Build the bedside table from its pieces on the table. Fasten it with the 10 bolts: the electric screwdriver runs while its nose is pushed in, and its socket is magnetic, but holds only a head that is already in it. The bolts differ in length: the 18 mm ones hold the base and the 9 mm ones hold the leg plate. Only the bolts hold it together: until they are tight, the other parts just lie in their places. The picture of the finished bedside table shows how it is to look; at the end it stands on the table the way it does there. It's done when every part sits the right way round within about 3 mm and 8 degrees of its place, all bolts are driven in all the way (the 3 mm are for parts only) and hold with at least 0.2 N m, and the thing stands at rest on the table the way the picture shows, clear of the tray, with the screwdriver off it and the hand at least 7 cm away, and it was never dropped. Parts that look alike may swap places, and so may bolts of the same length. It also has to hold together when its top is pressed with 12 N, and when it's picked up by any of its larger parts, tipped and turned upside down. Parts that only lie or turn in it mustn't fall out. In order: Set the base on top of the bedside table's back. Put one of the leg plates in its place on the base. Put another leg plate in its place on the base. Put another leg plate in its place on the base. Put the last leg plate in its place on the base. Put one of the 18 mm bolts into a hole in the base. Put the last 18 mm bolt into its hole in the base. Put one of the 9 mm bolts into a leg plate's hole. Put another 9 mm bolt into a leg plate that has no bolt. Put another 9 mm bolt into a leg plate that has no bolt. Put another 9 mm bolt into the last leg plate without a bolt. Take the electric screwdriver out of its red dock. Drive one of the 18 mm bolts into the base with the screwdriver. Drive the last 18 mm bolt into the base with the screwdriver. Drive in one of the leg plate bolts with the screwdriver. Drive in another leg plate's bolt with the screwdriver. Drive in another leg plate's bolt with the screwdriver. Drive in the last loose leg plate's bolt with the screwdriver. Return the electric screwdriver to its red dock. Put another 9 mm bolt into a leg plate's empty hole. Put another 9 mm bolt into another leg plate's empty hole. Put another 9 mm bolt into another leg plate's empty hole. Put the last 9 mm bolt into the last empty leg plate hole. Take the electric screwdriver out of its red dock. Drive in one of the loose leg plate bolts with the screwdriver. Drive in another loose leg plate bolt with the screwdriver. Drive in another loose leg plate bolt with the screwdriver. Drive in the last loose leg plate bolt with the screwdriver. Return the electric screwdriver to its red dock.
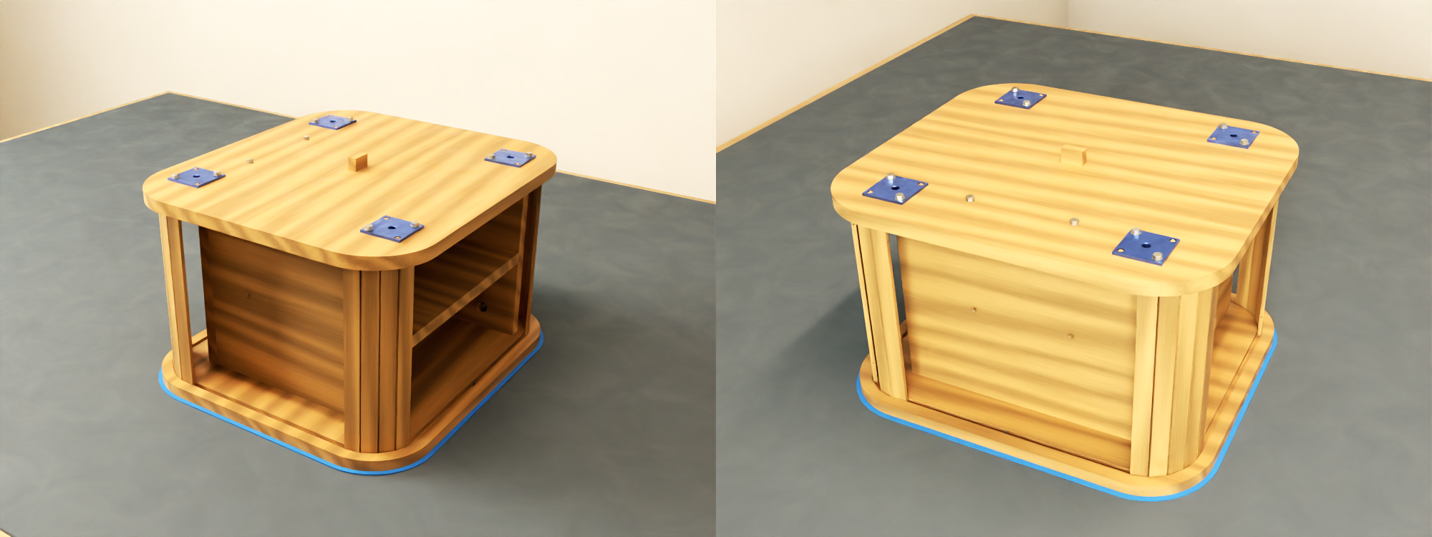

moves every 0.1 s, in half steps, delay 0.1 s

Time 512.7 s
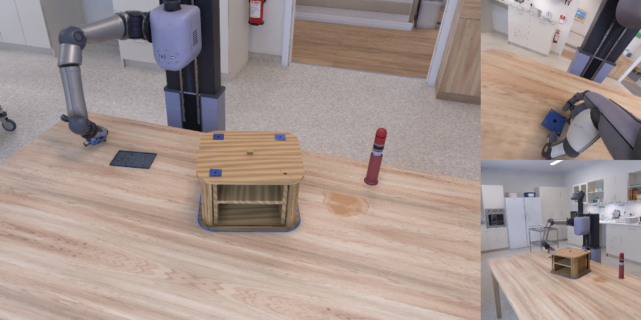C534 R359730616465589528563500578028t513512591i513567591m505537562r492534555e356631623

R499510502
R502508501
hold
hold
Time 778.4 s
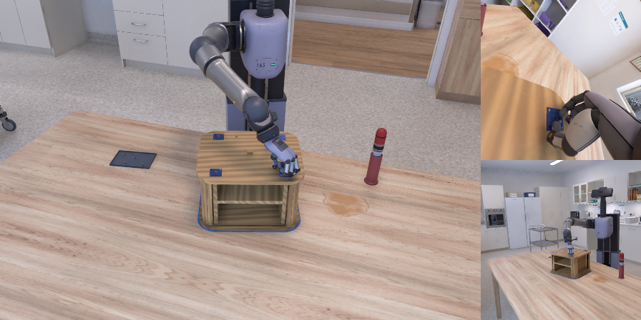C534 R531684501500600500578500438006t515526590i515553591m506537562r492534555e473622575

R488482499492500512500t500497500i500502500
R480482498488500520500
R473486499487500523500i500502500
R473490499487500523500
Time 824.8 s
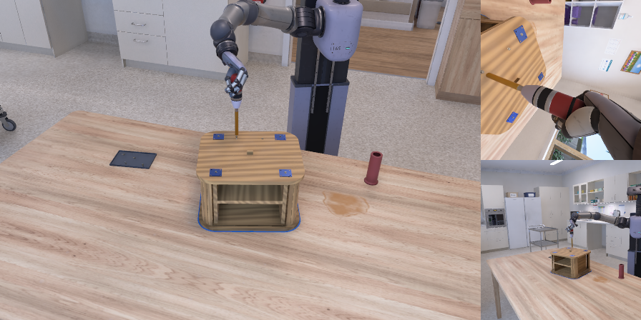C534 R492639539463566435588503453000t516544599i517547606m504537600r489540602e506612648

hold
hold
hold
hold
Ri499471483
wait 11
Rt507523484
hold
hold
hold
R502496507
R504498509
R502500515
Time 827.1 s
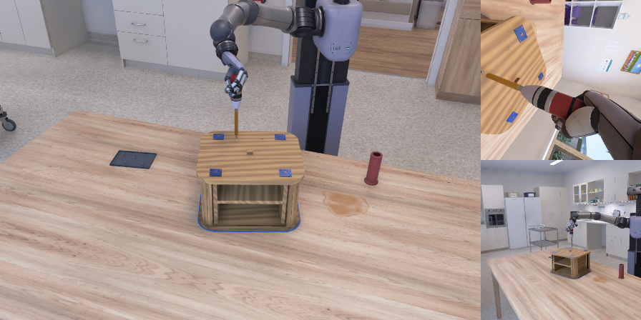C534 R492639539463566435588503453000t516544599i517547606m504537600r489540602e505612649

R503502519498500499500
R505502520
R506500516
R505502512
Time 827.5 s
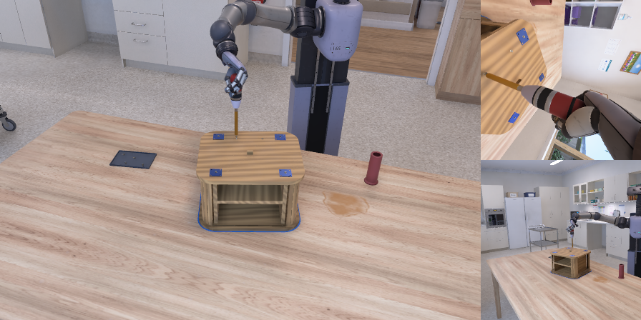C534 R492640541463565434588502453000t516544599i517547606m504537600r489540602e503613652

R504502507
R503504505
hold
R503502503
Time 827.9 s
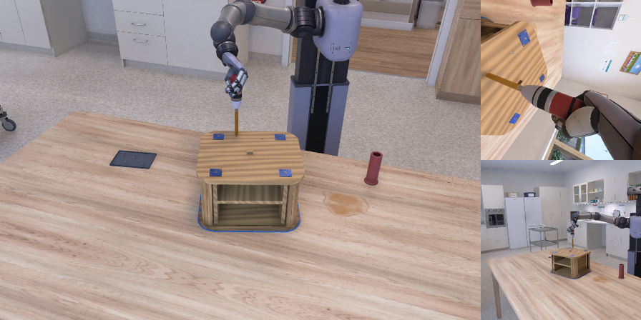C534 R492641542463565434588502453000t516544599i517547606m504537600r489540602e503613653

Rt506523484
R503502503
hold
R503502503t507523484
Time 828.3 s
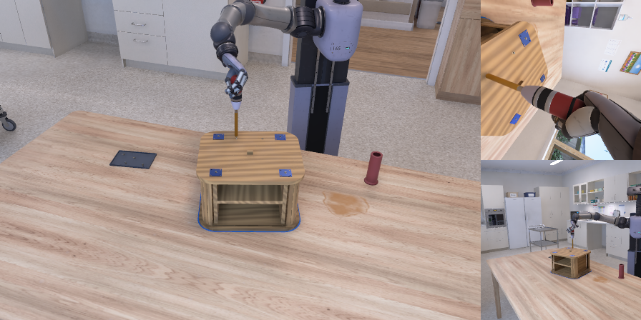C534 R492642542463565434588502453000t515544599i517547606m504537599r489540602e502613653

R501504502
R501506502
R501508502
R502512501499500502500
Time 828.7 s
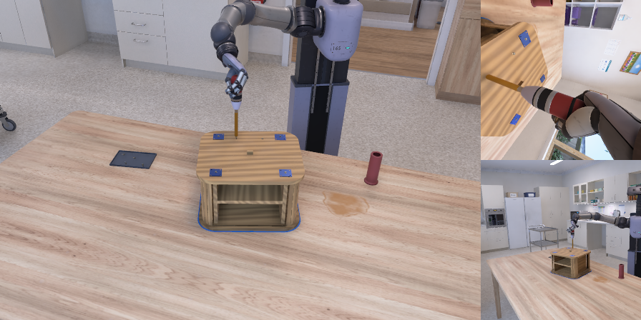C534 R492642542463566434588502453000t515544599i517547606m504537599r489540602e502614653

R502512499
hold
R500510500
hold
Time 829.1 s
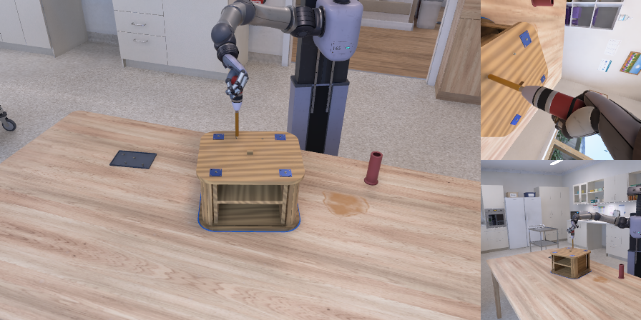C534 R493643542463565434588502453000t515544599i517547606m504537599r489540602e502614653

hold
R500508500
hold
hold
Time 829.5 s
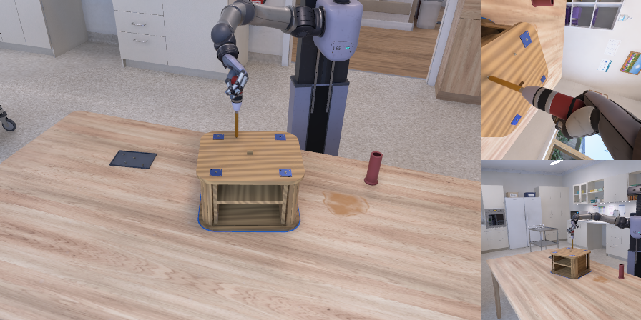C534 R492643542463565434588502453000t515544599i517547605m504537599r489540602e502614653

hold
hold
hold
hold
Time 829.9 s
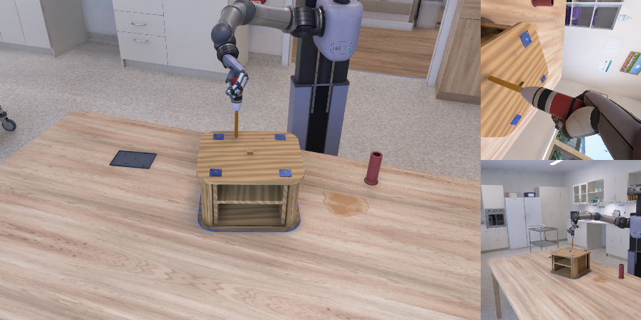C534 R492643542463565434588502453000t515544599i517547606m504537599r489540602e502614653

hold
hold
hold
R501506498
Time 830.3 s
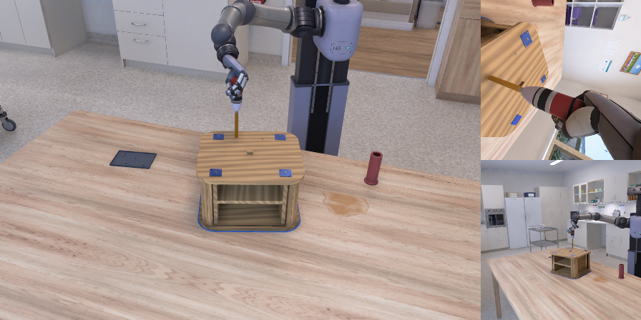C534 R492643542463565434588502453000t515544599i517547605m504537599r489540602e502614653

R501508498i499471483
hold
hold
hold
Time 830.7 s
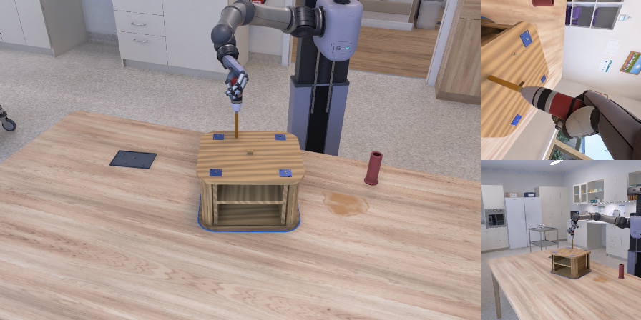C534 R492643542463565434588502453000t515544599i517547605m504537599r489540602e502614653

R500508500
hold
hold
R500508500
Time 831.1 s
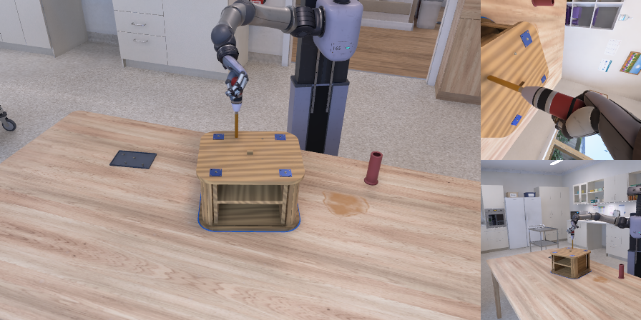C534 R492643542463565434588502453000t515544599i517547605m504537599r489540602e502614653

hold
R500508500
hold
R500508500
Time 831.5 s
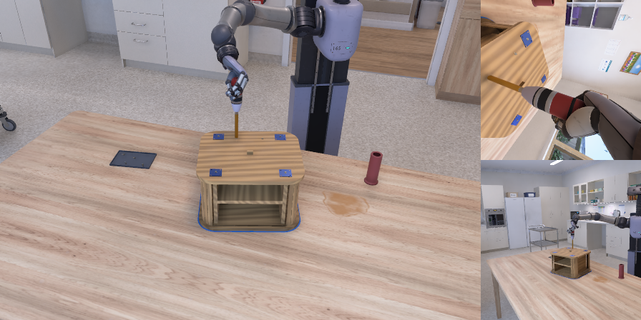C534 R492644542463565434588502453000t515544599i517547605m504537599r489540602e502614653

hold
R500508500
hold
R500508500
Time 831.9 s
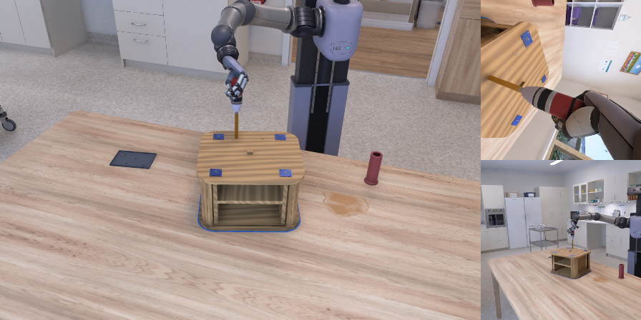C534 R492644542463565434588502453000t515544599i517547605m504537599r489540602e502614653

R500510500
hold
R500508500t508523485
hold
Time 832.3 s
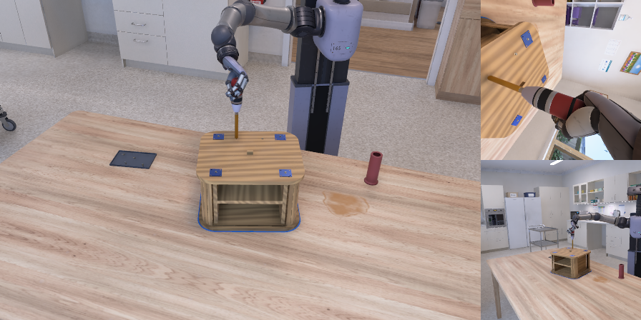C534 R493644542463565434588502453000t515544599i517547605m504537599r489540602e502614653

R500508500
Rt508523484m500499500
R500508500
hold
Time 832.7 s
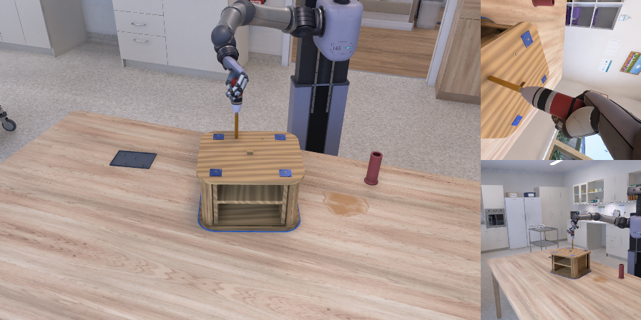C534 R493644542463565434588502453000t515544599i517547606m504536600r489540602e502614653

R500510500
hold
hold
R500508500
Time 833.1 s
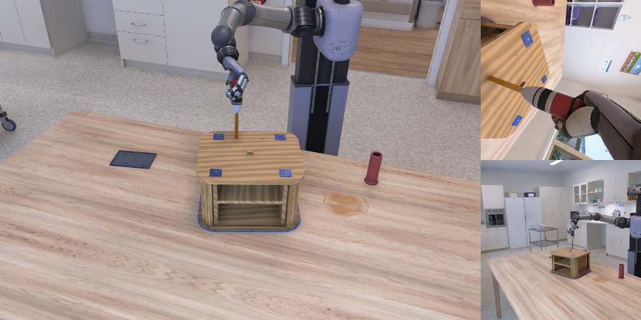C534 R493644542463565434588502453000t515544599i517547606m504536600r489540602e502614653

hold
hold
R500508500
hold
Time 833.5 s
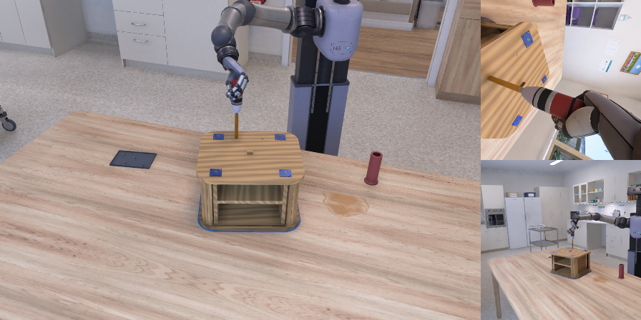C534 R493644542463565434588502453000t515544599i517547606m504536600r489540602e502614653

R500510500
hold
R500508500
hold
